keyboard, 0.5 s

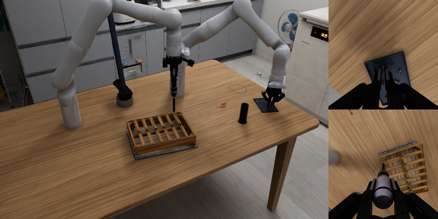R 40 693 1316, 1 100 0, -3 0 -100, 31. L 600 916 1455, 0 100 0, -98 0 20, 7. Camera 955, -1 55 84, 100 1 0

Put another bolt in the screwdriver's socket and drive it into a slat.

R> f1 x10 L> f6 w1
